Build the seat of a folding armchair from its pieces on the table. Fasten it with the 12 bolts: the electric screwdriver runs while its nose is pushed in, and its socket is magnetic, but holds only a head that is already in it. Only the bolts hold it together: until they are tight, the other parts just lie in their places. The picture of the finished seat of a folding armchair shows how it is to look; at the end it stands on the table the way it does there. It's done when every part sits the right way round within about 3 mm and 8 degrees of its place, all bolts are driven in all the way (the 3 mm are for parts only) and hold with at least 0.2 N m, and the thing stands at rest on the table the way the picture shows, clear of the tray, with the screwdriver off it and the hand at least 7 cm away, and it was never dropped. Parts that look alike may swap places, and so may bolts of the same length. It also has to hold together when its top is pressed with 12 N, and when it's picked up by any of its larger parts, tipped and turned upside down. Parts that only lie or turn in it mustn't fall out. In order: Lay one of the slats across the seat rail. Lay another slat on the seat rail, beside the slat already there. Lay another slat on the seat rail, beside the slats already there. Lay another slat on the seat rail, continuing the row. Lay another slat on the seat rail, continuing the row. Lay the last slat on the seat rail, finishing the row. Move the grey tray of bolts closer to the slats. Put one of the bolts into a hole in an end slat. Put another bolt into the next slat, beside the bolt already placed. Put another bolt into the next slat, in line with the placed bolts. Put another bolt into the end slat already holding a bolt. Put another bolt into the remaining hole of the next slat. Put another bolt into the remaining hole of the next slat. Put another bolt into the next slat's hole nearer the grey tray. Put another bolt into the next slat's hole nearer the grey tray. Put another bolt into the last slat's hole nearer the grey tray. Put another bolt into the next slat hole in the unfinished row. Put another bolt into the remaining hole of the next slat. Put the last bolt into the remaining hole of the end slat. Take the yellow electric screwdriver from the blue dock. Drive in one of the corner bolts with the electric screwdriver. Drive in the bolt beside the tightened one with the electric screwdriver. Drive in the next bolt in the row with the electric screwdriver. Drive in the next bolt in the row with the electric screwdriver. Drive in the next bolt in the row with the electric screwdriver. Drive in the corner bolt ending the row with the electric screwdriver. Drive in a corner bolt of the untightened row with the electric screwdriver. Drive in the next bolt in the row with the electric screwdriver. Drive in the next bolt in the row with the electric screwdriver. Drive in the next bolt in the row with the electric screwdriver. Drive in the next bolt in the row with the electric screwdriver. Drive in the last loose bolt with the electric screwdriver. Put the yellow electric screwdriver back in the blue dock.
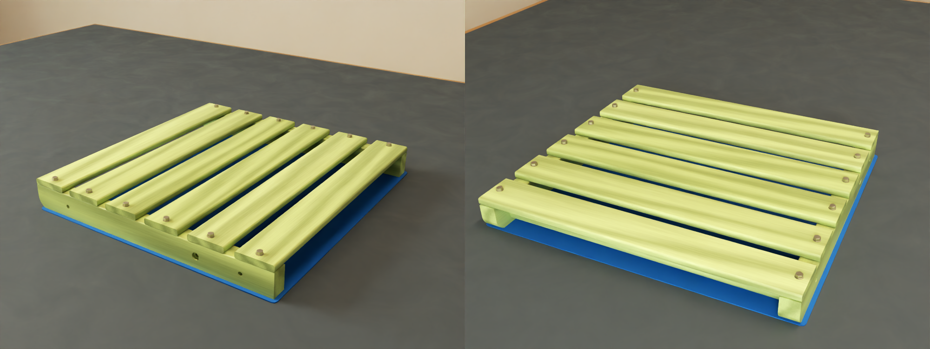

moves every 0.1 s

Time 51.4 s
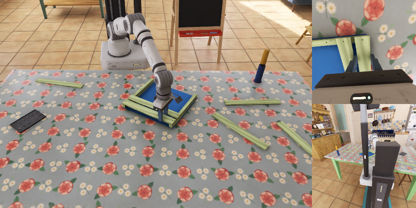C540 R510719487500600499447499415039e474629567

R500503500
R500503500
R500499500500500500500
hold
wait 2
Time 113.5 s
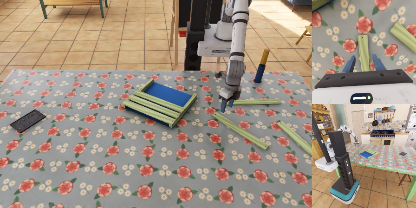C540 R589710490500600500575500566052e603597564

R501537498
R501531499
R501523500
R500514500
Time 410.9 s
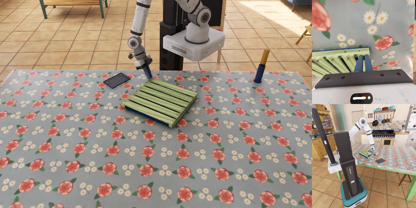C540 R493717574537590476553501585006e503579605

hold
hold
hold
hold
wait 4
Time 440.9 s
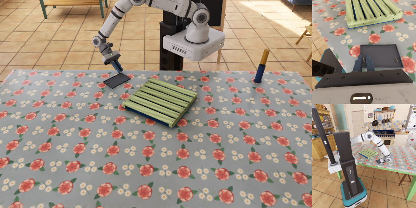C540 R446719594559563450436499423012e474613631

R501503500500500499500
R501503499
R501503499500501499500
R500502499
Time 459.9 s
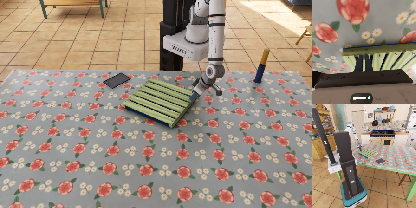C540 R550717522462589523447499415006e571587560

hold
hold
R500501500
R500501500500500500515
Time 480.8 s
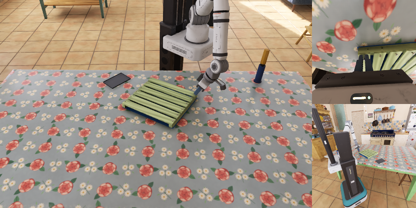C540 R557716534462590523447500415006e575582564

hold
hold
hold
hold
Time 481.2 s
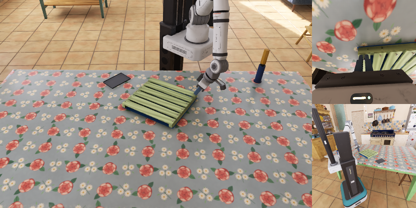C540 R557716534462590523447500415006e575582564

hold
hold
R501500500
R501501501
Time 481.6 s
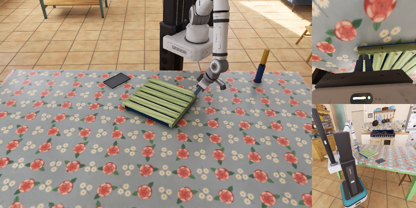C540 R557716534462590523447500415006e575582564

R500501501
R499501500
R499500499
R500500498
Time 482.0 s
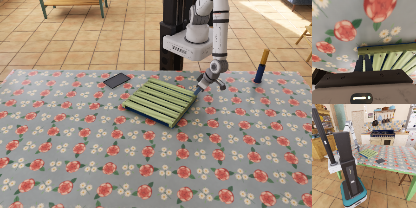C540 R557717533462590523447500415006e575582564

R502500499
hold
R501500500
R501500501
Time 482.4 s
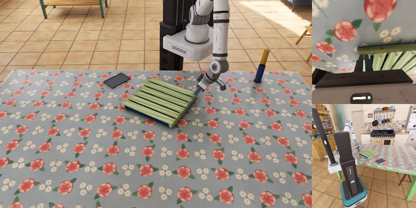C540 R557717533462589523447500415006e576582564

R500501500
hold
hold
hold
hold
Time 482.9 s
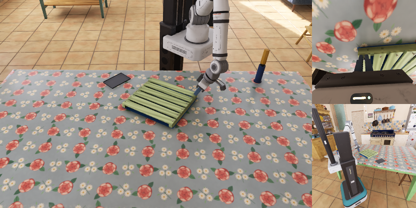C540 R557717534462590523447500415006e575582564

hold
hold
hold
hold
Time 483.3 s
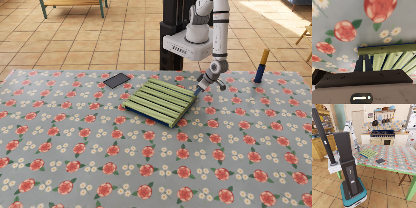C540 R557717534462590523447500415006e575582564

hold
hold
hold
hold
hold
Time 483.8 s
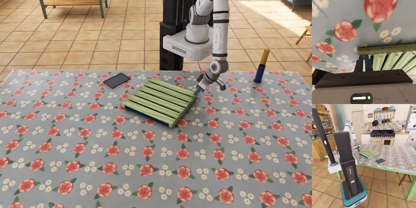C540 R557717533462590523447500415006e575582564

hold
hold
hold
hold
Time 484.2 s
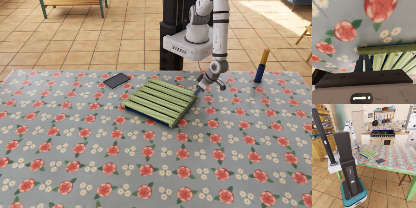C540 R557717533462590523447500415006e575582564

hold
hold
hold
hold
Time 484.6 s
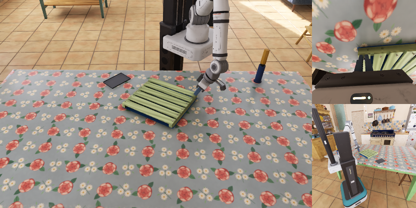C540 R557717533462590523447500415006e575582564

hold
hold
hold
hold
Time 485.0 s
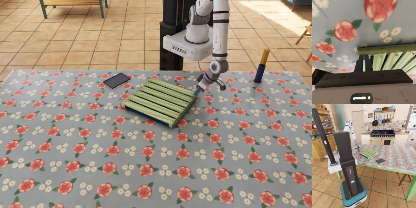C540 R557717533462590523447500415006e575582564

hold
hold
hold
hold
hold
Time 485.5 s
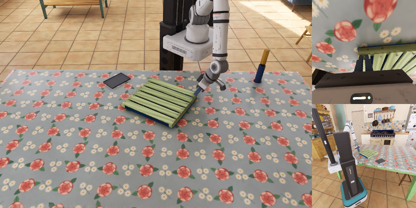C540 R557717533462590523447500415006e575582564

hold
hold
hold
hold
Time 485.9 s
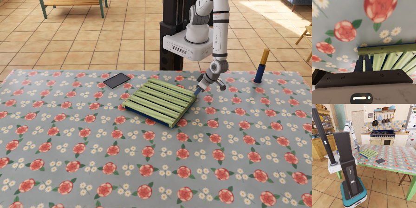C540 R557717533462590523447500415006e575582564

hold
hold
hold
hold
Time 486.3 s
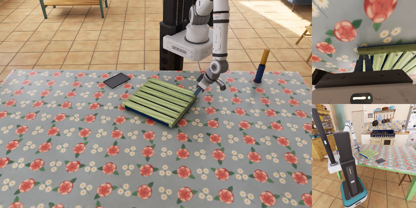C540 R557717533462590523447500415006e575582564

hold
hold
hold
hold
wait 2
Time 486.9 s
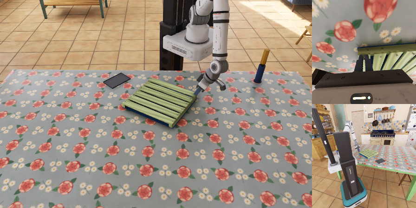C540 R557717533462590523447500415006e575582564

hold
hold
hold
hold
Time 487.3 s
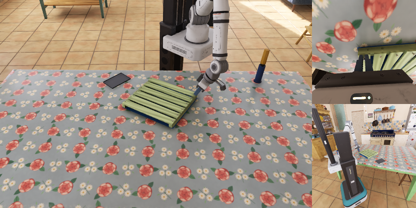C540 R557717533462590523447500415006e575582564

hold
hold
hold
hold
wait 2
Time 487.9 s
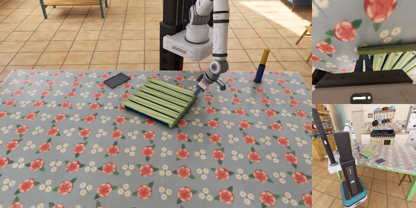C540 R557717533462590523447500415006e575582564

hold
hold
hold
R500501500
R500501500500500500515
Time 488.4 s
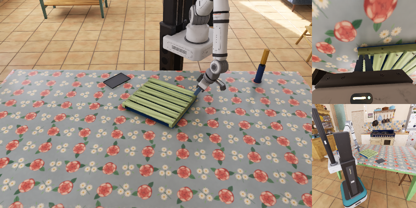C540 R557717533462590523447500415006e575582564

R500501500500500500506
hold
hold
hold
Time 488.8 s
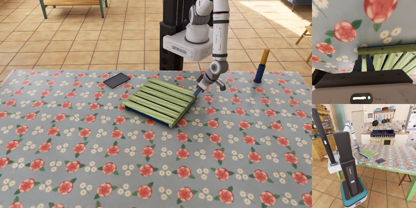C540 R557717533462590523447500415012e575582564

R500496500
R500490500
R500481501499498499500
R500474502499496498500
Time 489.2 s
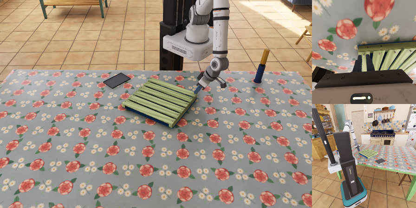C540 R557714534462590522448500414012e575580566

R501464502499492496500
R503456501499487494505
R507450502499482493500
R512448504499479493506
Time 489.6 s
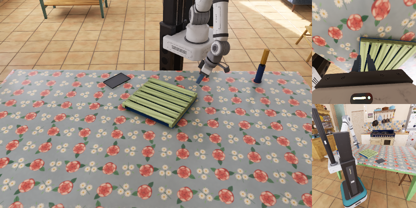C540 R559694534466593513467502406018e574567579

R519450506500476494500
R525454508500473494507
R531460511501471494500
R534465514502470494507
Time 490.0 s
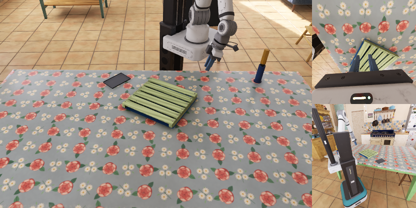C540 R570676538471596502505503400030e575554599

R536470515502469495500
R537474516502468496506
R537478516502468496500
R537482515503468496506
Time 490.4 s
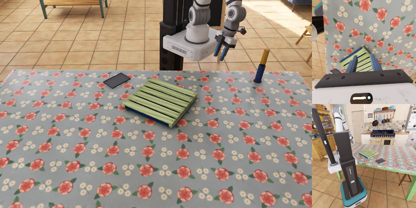C540 R585666545478597493548504412043e577549615

R537485515503468496500
R537487515503468497504
R537488516503468498500
R537489516503469498503
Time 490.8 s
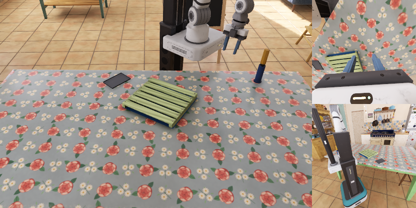C540 R599661552485598489582506443052e577547624

R538490516503469498500
R539492515503468498500
R540494515502468498500
R540495515502468498500
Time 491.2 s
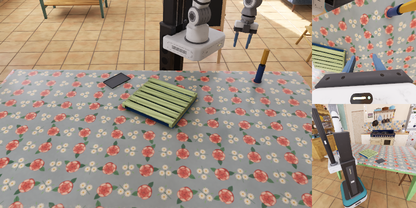C540 R615658558492599487599505484052e577546629

R541495516503468498500
R542496517503468498500
R543498517503468499500
R543499518502468499500
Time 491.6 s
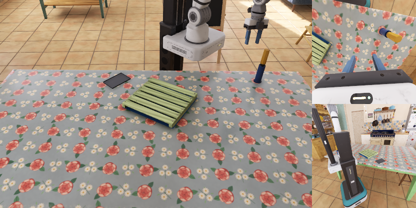C540 R630656565499599488597504523052e580546629

R544501517502468499500
R545503517503468499500
R544507516503470500500
R542510516503474500500
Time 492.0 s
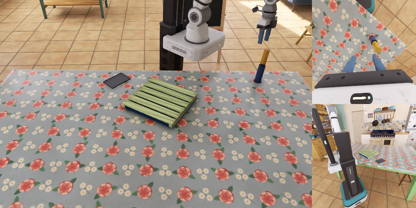C540 R650658573503600493575503567052e587548627

R534513513503479500500
R525513509503484501500
R514513505503490501500
R508511503502494501500
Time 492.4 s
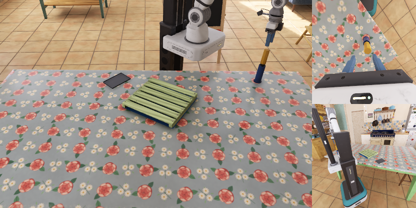C540 R659662576503600497560501580052e595550622

R503510502502497501500
R502507501
R501505500501500501500
R500504500
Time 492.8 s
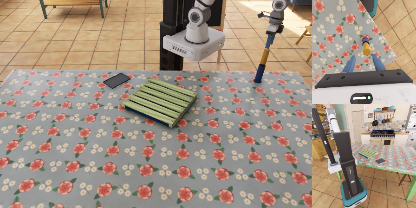C540 R660666577501600499558500581052e598552621

R499503500501500501500
R499503500
R500502500
R500502500
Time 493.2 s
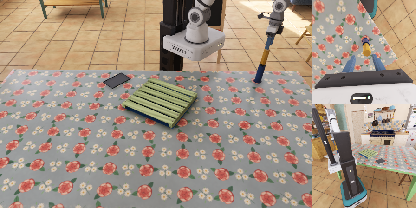C540 R659667577500600500558500581052e599552620

hold
R500501500
hold
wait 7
R500500501500500501503
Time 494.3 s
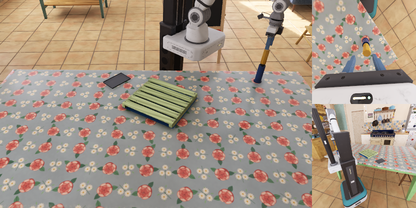C540 R660667577500600500558500581052e599552620

R501504505500502501500
R503510509500505500491
R502522508500510500500
R501533504500514500500
